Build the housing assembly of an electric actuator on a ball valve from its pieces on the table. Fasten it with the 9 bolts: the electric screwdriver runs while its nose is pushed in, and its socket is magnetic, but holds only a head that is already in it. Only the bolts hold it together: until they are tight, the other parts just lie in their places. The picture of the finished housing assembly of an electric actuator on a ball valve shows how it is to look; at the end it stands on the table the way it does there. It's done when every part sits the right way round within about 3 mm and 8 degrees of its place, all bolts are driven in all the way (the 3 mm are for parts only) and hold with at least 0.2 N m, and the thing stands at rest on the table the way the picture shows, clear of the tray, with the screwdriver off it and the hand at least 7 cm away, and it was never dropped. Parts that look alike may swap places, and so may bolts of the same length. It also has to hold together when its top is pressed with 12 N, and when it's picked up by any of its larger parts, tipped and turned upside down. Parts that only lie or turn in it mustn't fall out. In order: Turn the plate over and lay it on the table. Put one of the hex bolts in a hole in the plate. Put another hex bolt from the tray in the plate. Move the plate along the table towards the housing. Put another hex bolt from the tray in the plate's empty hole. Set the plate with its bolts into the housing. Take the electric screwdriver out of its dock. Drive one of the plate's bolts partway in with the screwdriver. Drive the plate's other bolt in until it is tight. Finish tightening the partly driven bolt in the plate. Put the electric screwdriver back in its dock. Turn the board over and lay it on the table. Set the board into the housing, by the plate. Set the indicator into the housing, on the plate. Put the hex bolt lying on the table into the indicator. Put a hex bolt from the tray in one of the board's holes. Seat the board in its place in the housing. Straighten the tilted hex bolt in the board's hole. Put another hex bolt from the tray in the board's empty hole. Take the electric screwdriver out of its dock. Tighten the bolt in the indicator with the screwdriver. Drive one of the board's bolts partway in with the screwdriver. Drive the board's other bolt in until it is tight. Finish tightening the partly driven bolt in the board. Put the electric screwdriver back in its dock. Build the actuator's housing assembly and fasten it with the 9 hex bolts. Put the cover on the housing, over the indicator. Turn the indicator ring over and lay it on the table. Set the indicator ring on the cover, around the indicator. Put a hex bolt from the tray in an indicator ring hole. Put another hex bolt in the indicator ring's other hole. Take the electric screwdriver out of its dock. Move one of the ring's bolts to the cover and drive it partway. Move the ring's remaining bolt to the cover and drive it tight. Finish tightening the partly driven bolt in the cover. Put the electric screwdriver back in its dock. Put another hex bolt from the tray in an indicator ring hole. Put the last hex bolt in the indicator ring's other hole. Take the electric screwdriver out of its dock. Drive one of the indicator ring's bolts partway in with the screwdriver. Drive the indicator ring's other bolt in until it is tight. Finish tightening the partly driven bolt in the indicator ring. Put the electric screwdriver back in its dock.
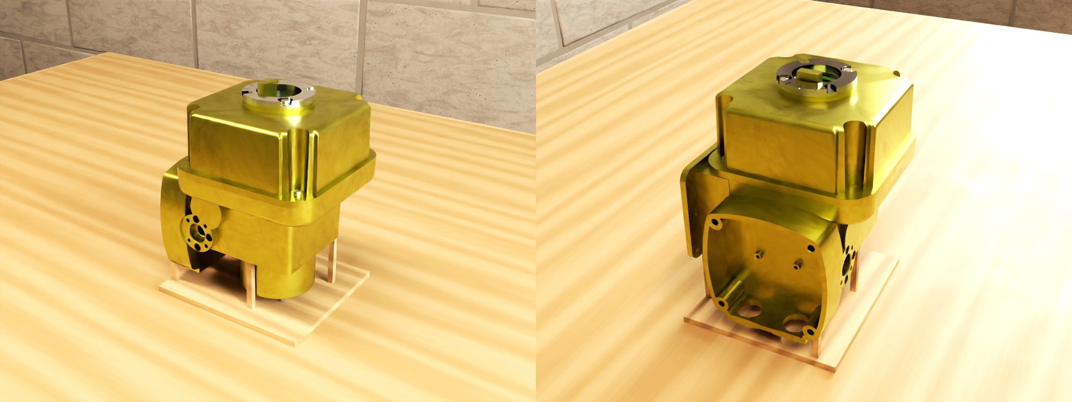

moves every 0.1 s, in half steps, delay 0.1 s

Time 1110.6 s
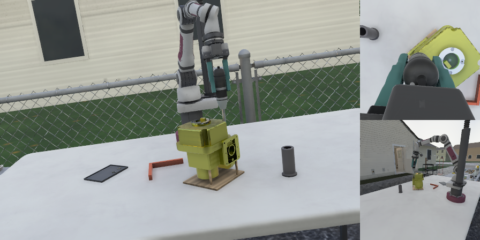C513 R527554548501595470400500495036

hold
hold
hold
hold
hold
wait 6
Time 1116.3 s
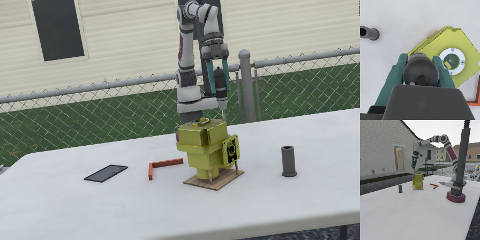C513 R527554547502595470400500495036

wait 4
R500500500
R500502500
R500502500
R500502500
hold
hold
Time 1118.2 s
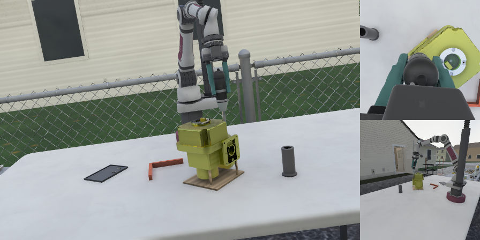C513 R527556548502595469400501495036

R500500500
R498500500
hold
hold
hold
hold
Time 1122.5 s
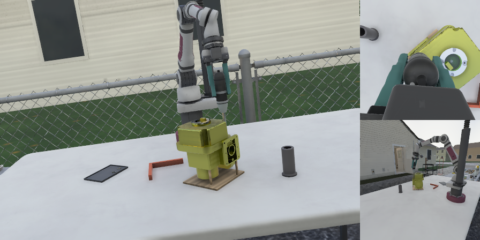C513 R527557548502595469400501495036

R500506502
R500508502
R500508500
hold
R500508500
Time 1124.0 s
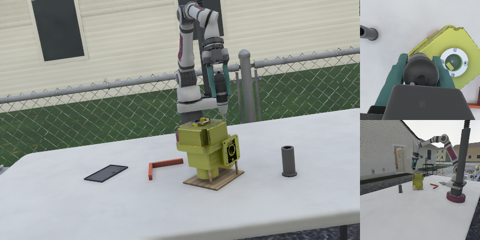C513 R527558548502595469400500495036

R500508500
hold
hold
R498510500
hold
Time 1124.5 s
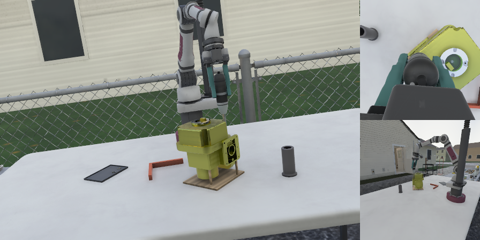C513 R527558548502595469400501495036

hold
R500508502
hold
hold
R500508500
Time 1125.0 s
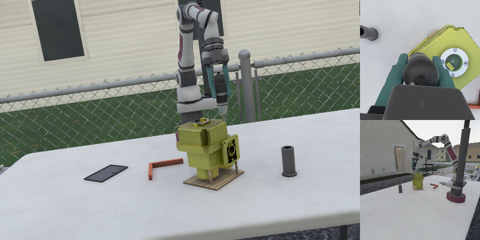C513 R527558548502595469400501495036

hold
hold
R500510500
hold
hold
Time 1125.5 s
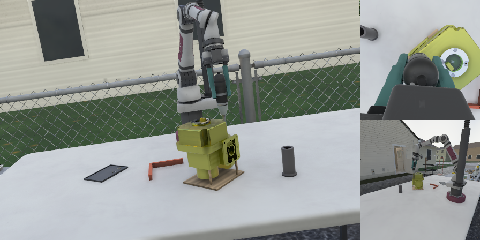C513 R527558548502595469400501495036

hold
hold
hold
hold
hold
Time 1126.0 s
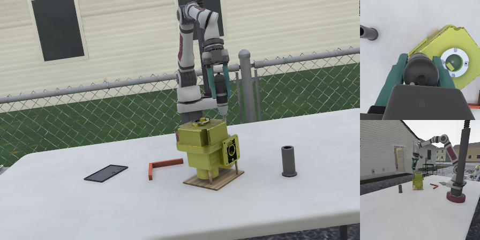C513 R527558548502595469400501495036

hold
hold
hold
hold
hold
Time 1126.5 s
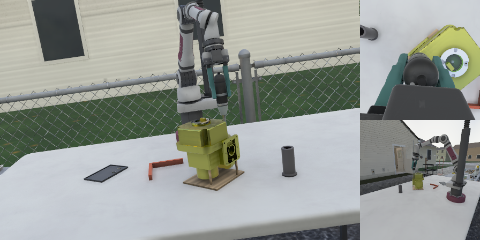C513 R527558548502595469400501495036

hold
hold
hold
hold
hold
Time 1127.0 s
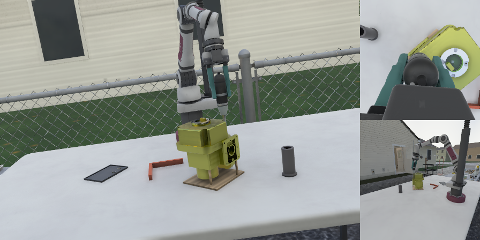C513 R527558548502595469400501495036

hold
hold
hold
hold
hold
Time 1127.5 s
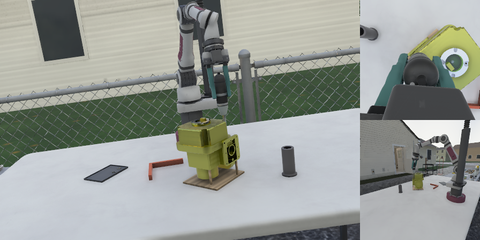C513 R527558548502595469400501495036

R500504500
R500500500502502501500
R499496502
R499490502
R500480500
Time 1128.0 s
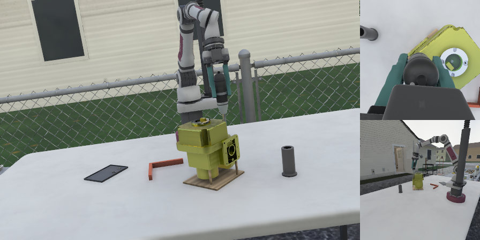C513 R527557547502595469400500496036

R500468500
R502462500500500502500
R502458500
R500458498
R491460498
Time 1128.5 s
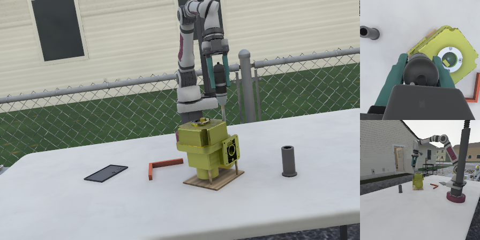C513 R527548548501596471400499496036

R481462498
R463466499
R440472498
R421478498500500500500
R407484498
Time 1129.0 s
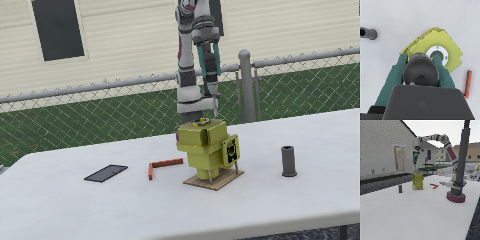C513 R516539547501596470400500495036

R404492494
R408506495
R421520498
R440532498
R460540497
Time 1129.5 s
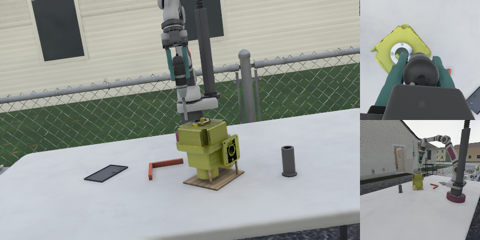C513 R494540546502596470400500495036

R479544499
R492544500
R498538500
R500530502
R500520502
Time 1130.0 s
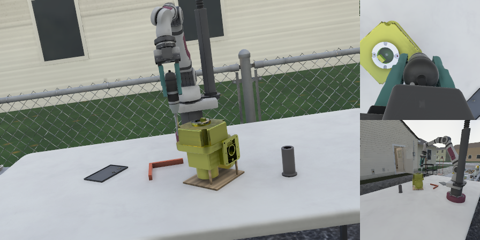C513 R488552545501596470400500495036

R500510500
hold
hold
hold
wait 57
R501498498
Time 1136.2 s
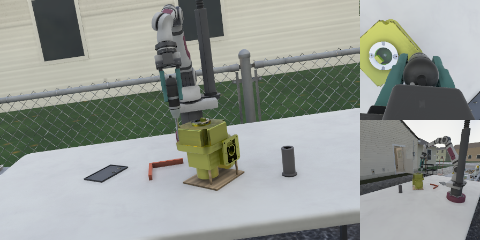C513 R489555545501596471400500495036

R501498496
R501498498
R501500498
R502502500
R500502500
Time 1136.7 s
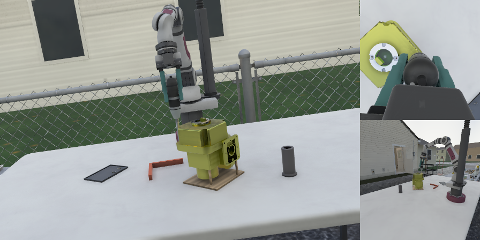C513 R489556544501596471400500495036

R500502500
R500502500
hold
hold
hold
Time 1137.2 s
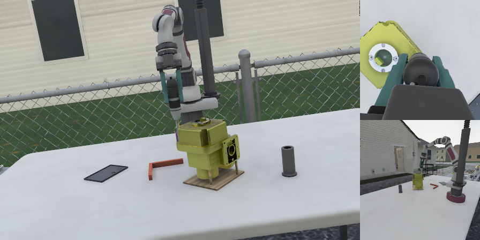C513 R489556544501596470400500495036

hold
hold
hold
R500504502
R500506502
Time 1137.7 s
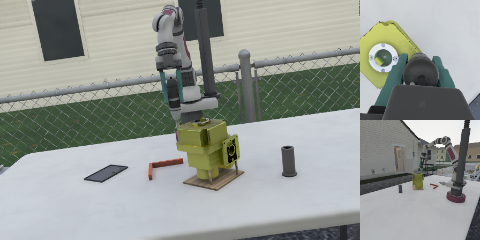C513 R489556544501595470400500495036

R500506502
hold
R500506502
R500508502
hold
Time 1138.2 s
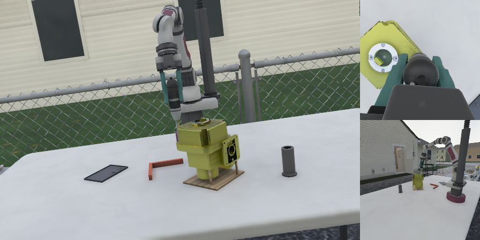C513 R489557545501595470400499495035

hold
R500506500
hold
R500508500
hold
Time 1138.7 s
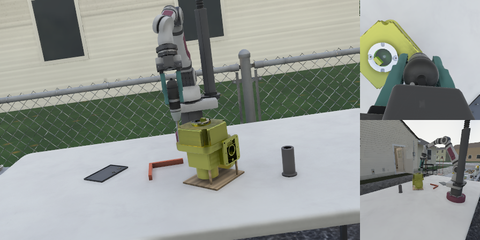C513 R489558545501595470400500495036

hold
hold
R502508500
hold
hold
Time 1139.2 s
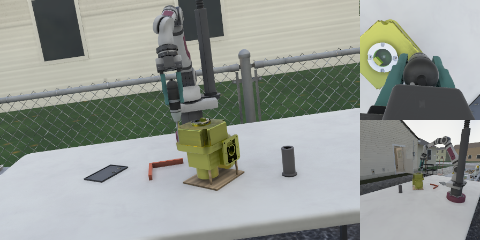C513 R489558545501595470400499495036

R500508500500500498500
hold
hold
hold
R502508500
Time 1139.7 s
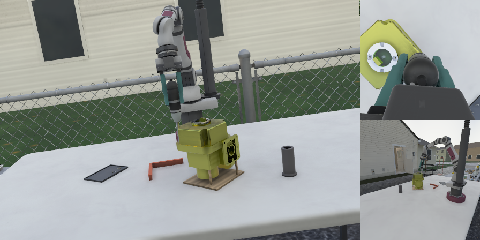C513 R489558545501595470400500495036

hold
hold
R500508500
hold
hold
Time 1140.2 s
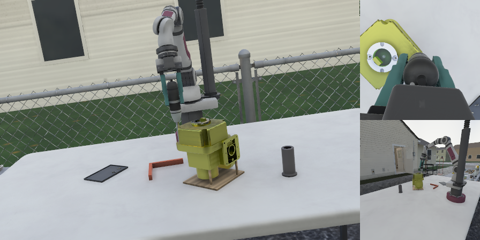C513 R489558545501595470400500495036

hold
hold
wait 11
R501506498
R501502498
R500498500
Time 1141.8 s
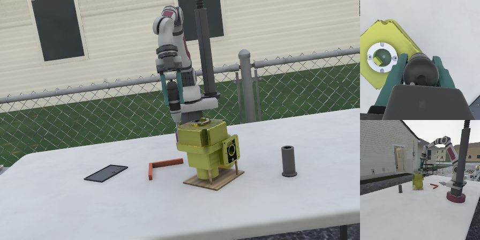C513 R489558545501595470400500495036

R500492500
R500484500
R500472500500498498500
R500462500
R500458498
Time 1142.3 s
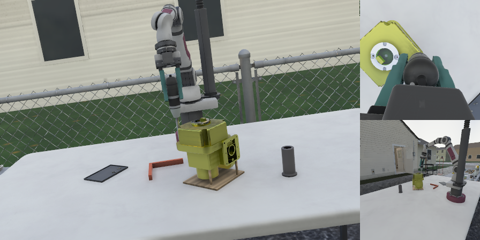C513 R489553545503595470400501495036

R500456498
R504456499
R516458498498498500500
R530460497500496500500
R550464492500494500500
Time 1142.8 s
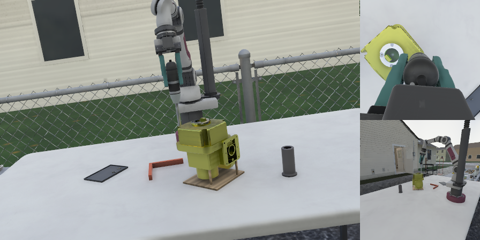C513 R491542545502595470400500494036

R568468490500490500500
R584476490500488498500
R594484490500486498500
R598492489498484499500
R598502489498484499500
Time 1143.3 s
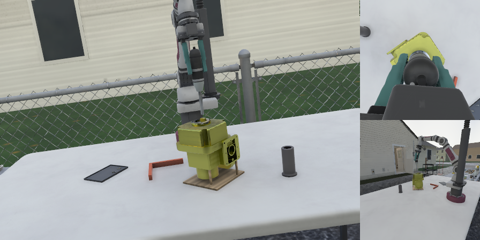C513 R515536542506595470402500482036

R600510488500486498500
R598520489500486498500
R598530487500484498500
R598536487500484498500
R594544488500486500500
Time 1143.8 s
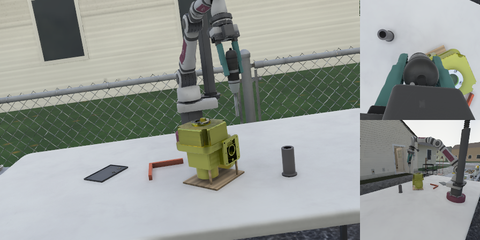C513 R540541539509595472405500469036

R588548489500488500500
R588556491500488498500
R586560492498488499500
R576566492498488499500
R564570493500490498500
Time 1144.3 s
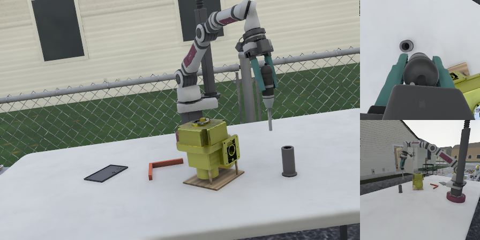C513 R564557537512595472409500459036

R548570495500492498500
R534568496
R518566500500498498500
R504566501
R497560503
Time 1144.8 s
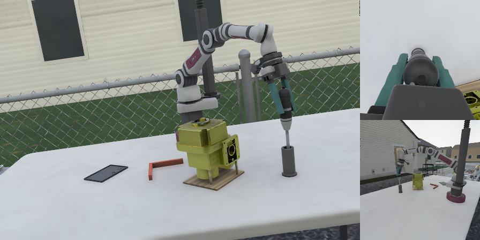C513 R575578536515595473411501454036

R497552503
R496542501
R498536500
R499528502
R500518502
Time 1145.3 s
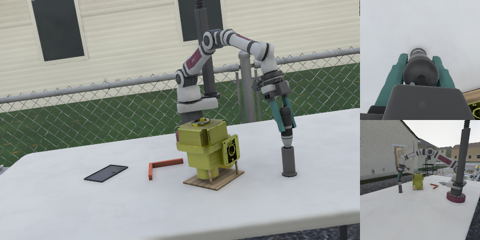C513 R574590536515595473411501454036

R500512502
R500508500
hold
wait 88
R502504500500500500520
hold
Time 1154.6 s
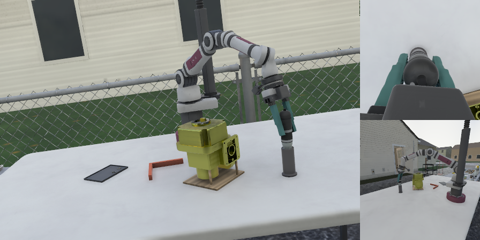C513 R574592537514595473411500454036

hold
hold
hold
R500498500
R499498502
R497496505
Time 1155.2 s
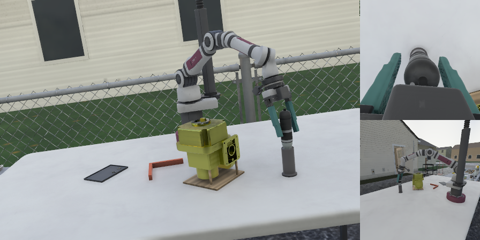C513 R574592537514595473411500454056

R494492508
R490480517
R487468524
R484458527
R478450530502504500500
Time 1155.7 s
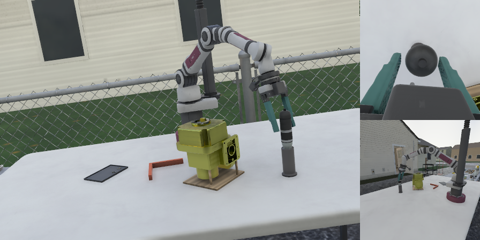C513 R572588540515595473411500454056

R469448532503514497500
R456452531505524497500
R442460526509536494500
R431468523510548491500
R423478523512556491500
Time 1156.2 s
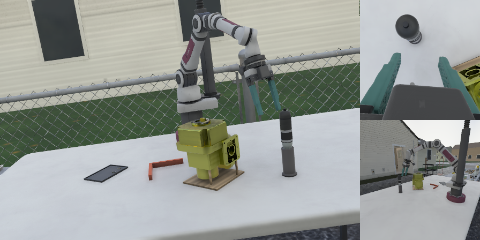C513 R562575548513595473405505470056

R419484523512560491460
R417488524512562489460
R418490526510560489460
R418492526510560491465
R422496525510562491500
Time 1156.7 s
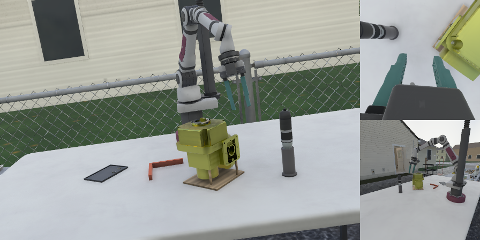C513 R540570554510596475405516525032

R423498523510562489500
R423498523510562489500
R424500524510562491500
R426504524510562491500
R427508524508562492500
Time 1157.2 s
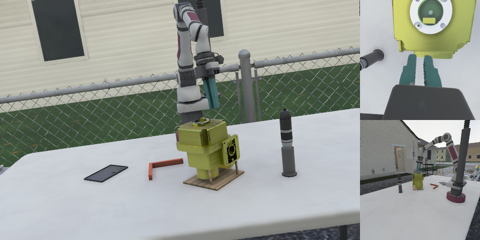C513 R516569561506598479441520578011

R429510523508562492500
R429510523508562492500
R429510521506562492500
R431510523506562492500
R433512522508562492500
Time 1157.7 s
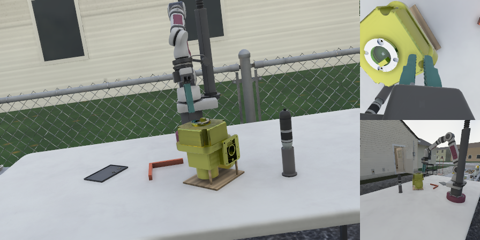C513 R499572567504598483490518598011

R435514520506562492500
R433516520506564492500
R435520522506562492500
R437522519506562492500
R435520520507562494500
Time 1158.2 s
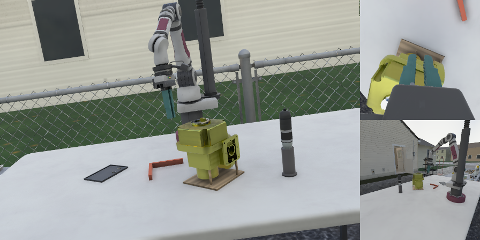C513 R481576573504599486548510587011

R435520522507562494500
R435524522507562494500
R431528521505562495500
R431530523505562495500
R433530522506562492500
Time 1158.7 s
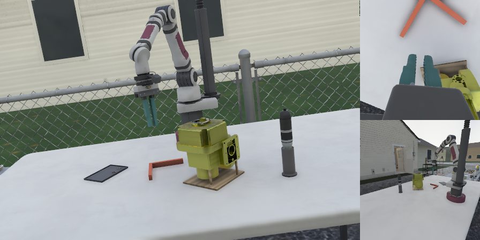C513 R462583579504599490591500541011

R433532520507562494500
R433536520507562494500
R433540520505562495500
R432544518505564495500
R432548518507562494500
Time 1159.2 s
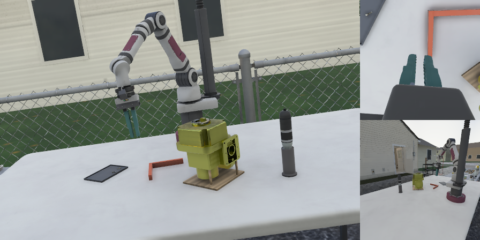C513 R444593585507599492598492483011

R432552518507562496500
R432556518505562497500
R432560518505560497500
R435564520505554497500
R443566518505548497500
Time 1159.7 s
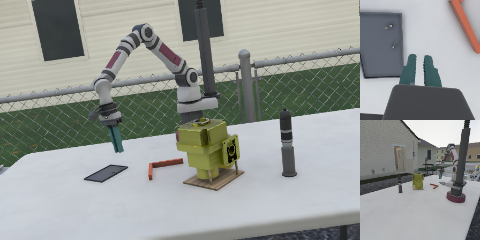C513 R426608590509599494572489432011

R456560513503536497500
R469550507502524500500
R481534505500514502500
R490520500500508502500
R494510499
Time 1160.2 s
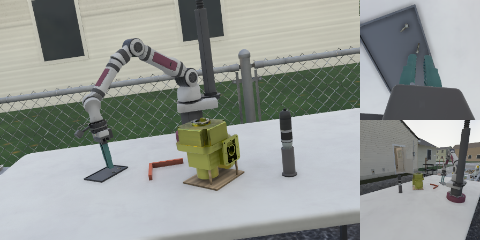C513 R417621593510599495553490416011

R498504500
hold
hold
hold
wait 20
R500504500496504501500
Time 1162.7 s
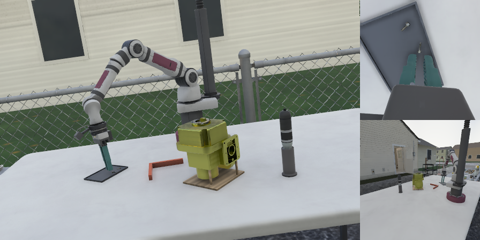C513 R417622593510599495552490415011

R502510501488512503500
R503512503488512503500
R500514502494506501500
R500512500
R500508500
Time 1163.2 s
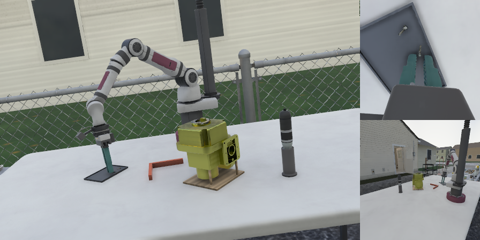C513 R417625593508599487546485413011

R500506500
hold
R500502500500500500489
hold
hold
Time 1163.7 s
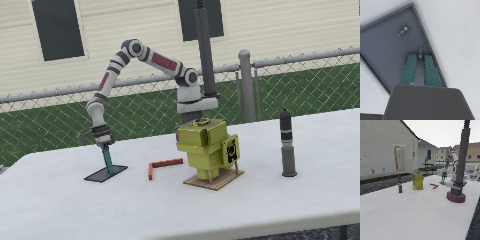C513 R417625593507599488546485413007

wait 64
R500500500
R502496500
R505488497498496500500
R513476493494490499500
R522462489491484498500
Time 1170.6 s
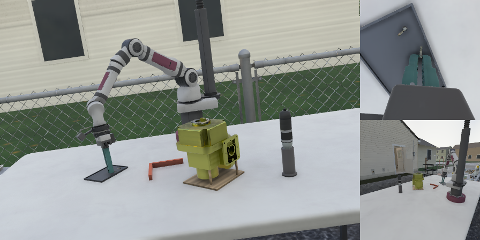C513 R418624592508599486548484414006

R535446481485476495500
R547434472480468494500
R556428466476460495500
R561426463472454494500
R564426460468452493500
